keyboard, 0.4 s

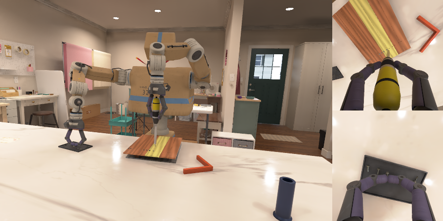R -463 368 1004, -2 99 -10, -98 0 20, 0, tips 0 -8 129, 0 6 129. L -40 168 899, 0 100 3, 78 2 -63, 25, tips 0 21 145, 0 -20 146. Base. Camera 378, 1 16 99, 100 -4 0

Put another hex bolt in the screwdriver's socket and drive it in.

L> d4 f13 x15
